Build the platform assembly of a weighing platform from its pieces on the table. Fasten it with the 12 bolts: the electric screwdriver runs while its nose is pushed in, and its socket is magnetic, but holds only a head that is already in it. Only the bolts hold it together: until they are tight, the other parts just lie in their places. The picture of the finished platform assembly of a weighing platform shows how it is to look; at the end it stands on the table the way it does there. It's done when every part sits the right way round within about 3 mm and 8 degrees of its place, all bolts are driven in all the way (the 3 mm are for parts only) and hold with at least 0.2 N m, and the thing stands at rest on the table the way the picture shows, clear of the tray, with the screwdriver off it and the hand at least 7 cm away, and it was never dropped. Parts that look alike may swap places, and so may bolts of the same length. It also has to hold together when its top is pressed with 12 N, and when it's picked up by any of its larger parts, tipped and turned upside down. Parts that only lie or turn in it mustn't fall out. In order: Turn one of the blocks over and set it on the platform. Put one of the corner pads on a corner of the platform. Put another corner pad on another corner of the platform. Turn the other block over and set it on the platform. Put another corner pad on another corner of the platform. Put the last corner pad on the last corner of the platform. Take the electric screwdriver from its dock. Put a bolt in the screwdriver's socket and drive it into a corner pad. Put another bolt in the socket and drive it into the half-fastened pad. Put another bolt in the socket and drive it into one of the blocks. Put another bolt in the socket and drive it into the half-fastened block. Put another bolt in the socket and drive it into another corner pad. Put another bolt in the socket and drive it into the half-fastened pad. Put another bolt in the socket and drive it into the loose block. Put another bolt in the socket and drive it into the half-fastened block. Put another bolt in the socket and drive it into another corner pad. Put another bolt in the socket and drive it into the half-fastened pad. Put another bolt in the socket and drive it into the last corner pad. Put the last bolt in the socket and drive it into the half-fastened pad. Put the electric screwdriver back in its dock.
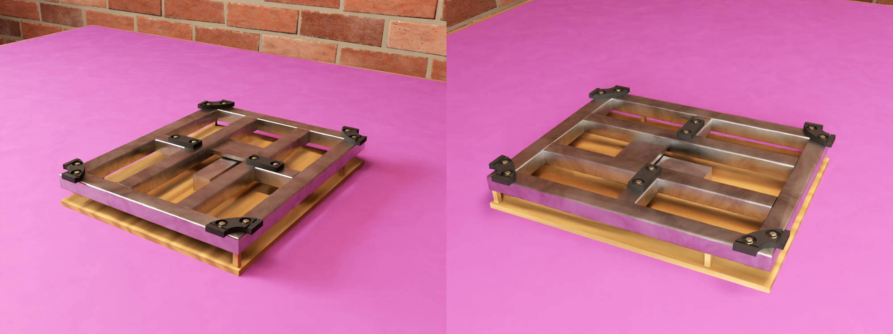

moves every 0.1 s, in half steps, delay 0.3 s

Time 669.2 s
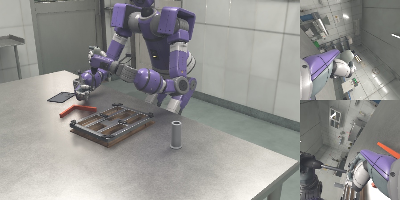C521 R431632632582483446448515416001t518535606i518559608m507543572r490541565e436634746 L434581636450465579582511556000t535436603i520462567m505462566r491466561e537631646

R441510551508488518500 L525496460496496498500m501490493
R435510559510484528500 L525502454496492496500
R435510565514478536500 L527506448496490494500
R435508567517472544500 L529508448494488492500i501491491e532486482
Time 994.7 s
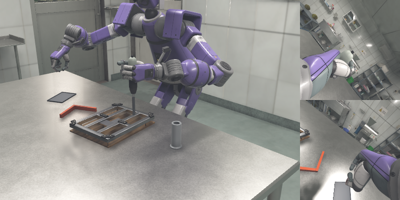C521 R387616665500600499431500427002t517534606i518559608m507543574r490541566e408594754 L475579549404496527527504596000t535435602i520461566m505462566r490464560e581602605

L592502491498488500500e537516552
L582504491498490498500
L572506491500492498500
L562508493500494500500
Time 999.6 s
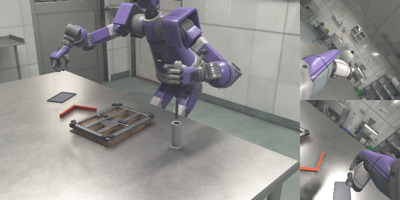C521 R387616665500600500431500427002t517534606i518559608m507543574r490541566e407594754 L513583544401496510510504599000t535435602i520461566m505461566r490464560e597609627

L500542500
L500550500
L498552500
L498552500
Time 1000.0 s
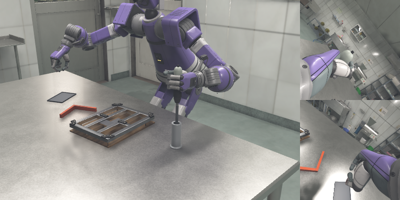C521 R387616665500600500431500427002t517534606i518559608m507543574r490541566e407594754 L513590545401495510510504599000t535435602i520461566m505461566r490464560e595613628

L498550500
L500544500
L500534500r499492494
L500522500502500498500
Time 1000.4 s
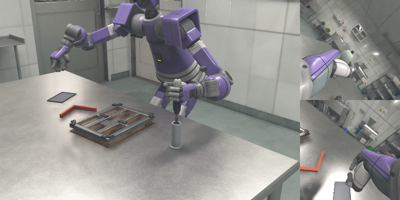C521 R387616665500600500431500427002t517534606i518559608m507543574r490541566e407594754 L513601544401495510510504599000t535435602i520461566m505461566r490464560e589620632

L500510500
Lm501492492
hold
hold
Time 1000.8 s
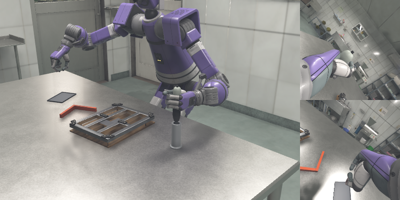C521 R387616665500600500431500427002t517534606i518559608m507543574r490541566e407594754 L513608544401495510510504599000t535435602i520461566m505461566r490464560e586623634

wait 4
Lm500491493
hold
hold
hold
Lm499492493
hold
hold
Li500492491
hold
hold
hold
Li501492491
Lm501492493
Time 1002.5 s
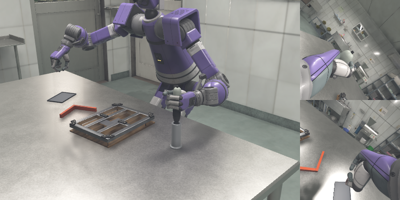C521 R387616665500600500431500427002t517534606i518559608m507543574r490541566e407594754 L513608544401496510510503599000t535435602i520461566m506462566r490464560e586623634

hold
hold
hold
hold
Li501492491
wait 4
L500502500
L500506500r500492494
L500508500i502492491
L500506500m500492493
L500506502
L500508502
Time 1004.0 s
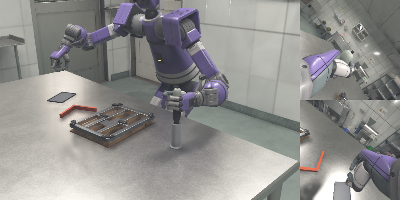C521 R387616665500600500431500427002t517534606i518559608m507543574r490541566e407594754 L513609544401496510510503599000t535435602i520461566m506462566r490464560e585624634

L502508500m499492493
L502508500
L500508500i500492491
L500506500
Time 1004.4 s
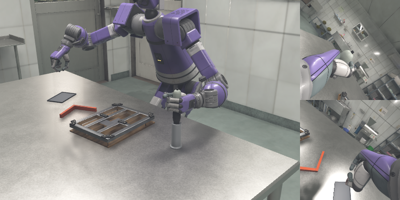C521 R387616665500600500431500427002t517534606i518559608m507543574r490541566e407594754 L513611544401496510510504599000t535435602i521461566m506462566r491464560e584625634

hold
Lr499492494
hold
hold
Lm500492493
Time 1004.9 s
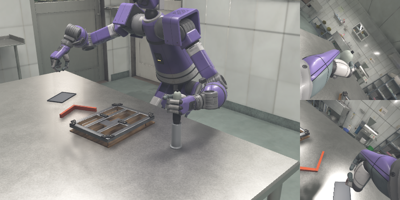C521 R387616665500600500431500427002t517534606i518559608m507543574r490541566e407594754 L513612544401496510510504599000t535435602i520461566m505462566r490464560e583625635

hold
hold
hold
Lm501492493
hold
Li501492492
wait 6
L500502500t499500500i500499499m500498498r500499499
Lt499509508i500504516m500501504r500500502
Lt497530521i501492544m499492532r500501520
Lt486559522i502458557m499467552r498478551
Lt482563512i502436542m499434550r494442557
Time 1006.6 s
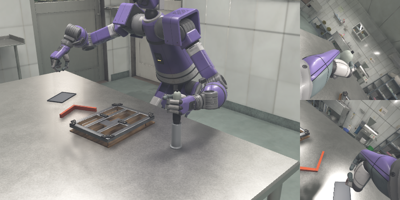C521 R387616665500600500431500427002t517534606i518559608m507543574r490541566e407594754 L513612544401496510510504599000t535436603i520461568m506462567r490465561e583625635

Lt486540502i501444514m499441527r497430537
L500500502500500502500t491523496i499470498
Lt496510497i499489497m499487499
Lm500495499r501493499
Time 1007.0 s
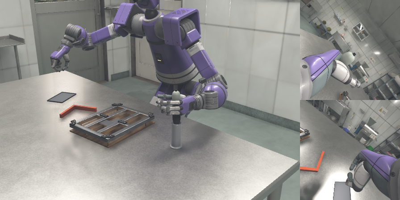C521 R387616665500600500431500427002t517534606i518559608m507543574r490541566e407594754 L513612544401496510510504599067t521497627i522413628m505417625r487430621e584625635

hold
L506500498
L524500498
L548500495
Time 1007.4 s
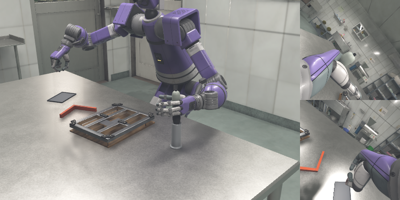C521 R387616665500600500431500427002t517534606i518559608m507543574r490541566e407594754 L513612545401496510510504599096t515512623i521397625m504394625r487394622e583625635

L572502493
L586498491e524482502
L588492491
L580484491
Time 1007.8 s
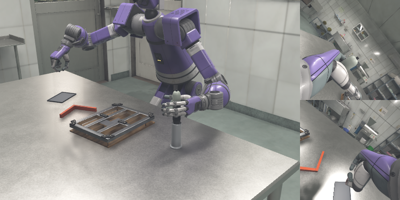C521 R387616665500600499431500427002t517534606i518559608m507543574r490541566e407594754 L520612544401496510510504599096t515512623i521397625m504394625r488393622e584625635

L560472493
L538464497
L518466500
L504474500
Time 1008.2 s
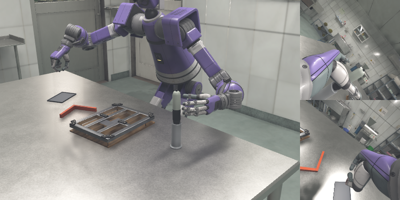C521 R387616665500600499431500427002t517534606i518559608m507543574r490541566e408594754 L538610542401495510510504599096t515512623i521397625m504393625r488393622e590621635

hold
hold
L500500500
hold
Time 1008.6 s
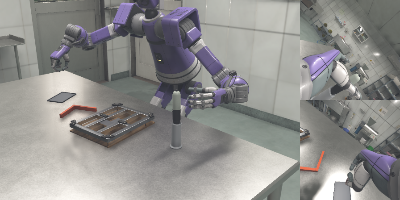C521 R387616665500600500431500427002t517534606i518559608m507543574r490541566e408594754 L542603542401496510510504599096t515512623i521397625m504393625r488393622e593618634

hold
hold
hold
hold
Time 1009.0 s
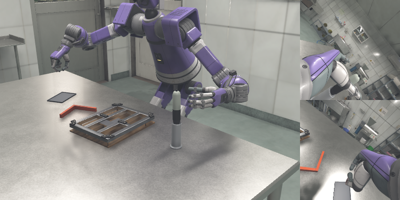C521 R387616665500600500431500427002t517534606i518559608m507543574r490541566e408594754 L542603542401495510510504599096t515512623i521397625m504393625r488393622e593618634

hold
hold
hold
hold
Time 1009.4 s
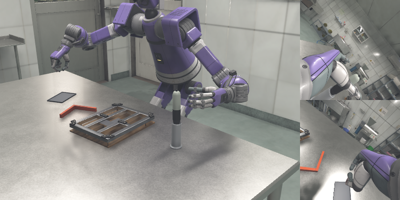C521 R387616665500600500431500427002t517534606i518559608m507543574r490541566e408594754 L542603542401495510510504599096t515512623i521397625m504393625r488393622e593618634

done
